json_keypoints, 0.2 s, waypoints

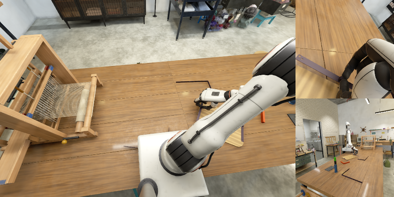R 360 -284 42, 4 3 -100, 59 81 4, 0, tips 25 53 154, 27 77 156, 9 64 89, -14 61 79, -31 60 72. Base. Camera 9 147 789, 53 -6 -85, -12 -99 0
{"arm": {"points": [355.4, -287.0, 162.3, 353.9, -291.9, 42.0, 365.7, -275.8, 42.9], "thumb": [24.7, 53.1, 153.9], "index": [26.5, 76.9, 156.4], "middle": [9.4, 63.9, 88.9], "ring": [-14.3, 61.1, 79.2], "little": [-30.7, 59.6, 71.7]}, "base": [0.0, 0.0, 0.000]}

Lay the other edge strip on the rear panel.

{"arm": {"points": [351.0, -290.4, 140.7, 347.7, -295.0, 20.4, 359.1, -278.3, 21.2], "thumb": [25.4, 59.9, 150.5], "index": [28.1, 69.5, 151.9], "middle": [9.4, 63.9, 88.8], "ring": [-14.9, 61.0, 79.5], "little": [-30.1, 59.6, 71.8]}, "base": [-0.1, 0.0, 0.000]}
